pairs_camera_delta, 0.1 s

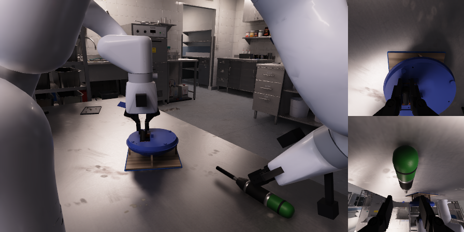R 210 131 477, -39 51 77, -83 17 -54, 52. L -105 33 708, -1 95 32, 99 -4 13, 14. Camera 343, 1 -95 -30

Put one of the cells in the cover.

R: position x=+0 y=+0 z=+0 rotation rx=+0.1 ry=+0.0 rz=+0.0 | L: position x=-1 y=+2 z=-2 rotation rx=+0.0 ry=+0.2 rz=+0.1 grip=-14
